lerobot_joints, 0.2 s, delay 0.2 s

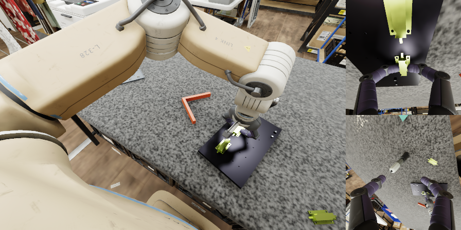R joints 169 44 -130 103 -85 36 -12, 393 -371 311, 34 1 -94, -82 50 -29, 80, tips 0 -49 146, 0 48 146. L joints 109 -9 -112 79 -64 0 75, 467 -4 20, 32 -8 -94, 25 97 1, 14, tips 0 16 130, 0 -14 130. Torso joints 357. Base. Head 33 51. Camera 102 39 459, 53 34 -78, 54 -84 0
{"right_j1.pos": 169.1, "right_j2.pos": 43.9, "right_j3.pos": -129.6, "right_j4.pos": 103.4, "right_j5.pos": -84.7, "right_j6.pos": 36.1, "right_j7.pos": -12.2, "right_grip.pos": 64, "right_thumb_x.pos": 0.0, "right_thumb_y.pos": -48.6, "right_thumb_z.pos": 145.9, "right_index_x.pos": 0.0, "right_index_y.pos": 48.4, "right_index_z.pos": 146.3, "left_j1.pos": 108.8, "left_j2.pos": -9.4, "left_j3.pos": -111.7, "left_j4.pos": 78.8, "left_j5.pos": -64.4, "left_j6.pos": -0.4, "left_j7.pos": 75.2, "left_grip.pos": 11, "left_thumb_x.pos": 0.0, "left_thumb_y.pos": 15.8, "left_thumb_z.pos": 129.7, "left_index_x.pos": 0.0, "left_index_y.pos": -14.4, "left_index_z.pos": 130.3, "t1.pos": 356.8, "forward.pos": 0.0, "left.pos": 0.0, "turn_left.pos": 0.0, "pan.pos": 32.6, "tilt.pos": 51.1}

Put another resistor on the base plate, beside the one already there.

{"right_j1.pos": 169.1, "right_j2.pos": 44.0, "right_j3.pos": -129.6, "right_j4.pos": 103.4, "right_j5.pos": -84.7, "right_j6.pos": 36.1, "right_j7.pos": -12.2, "right_grip.pos": 64, "right_thumb_x.pos": 0.0, "right_thumb_y.pos": -49.4, "right_thumb_z.pos": 146.0, "right_index_x.pos": 0.0, "right_index_y.pos": 48.9, "right_index_z.pos": 146.4, "left_j1.pos": 108.8, "left_j2.pos": -9.4, "left_j3.pos": -111.5, "left_j4.pos": 79.1, "left_j5.pos": -64.5, "left_j6.pos": -0.4, "left_j7.pos": 75.4, "left_grip.pos": 17, "left_thumb_x.pos": 0.0, "left_thumb_y.pos": 18.5, "left_thumb_z.pos": 129.7, "left_index_x.pos": 0.0, "left_index_y.pos": -18.1, "left_index_z.pos": 130.3, "t1.pos": 356.8, "forward.pos": 0.0, "left.pos": 0.0, "turn_left.pos": 0.0, "pan.pos": 32.5, "tilt.pos": 51.1}
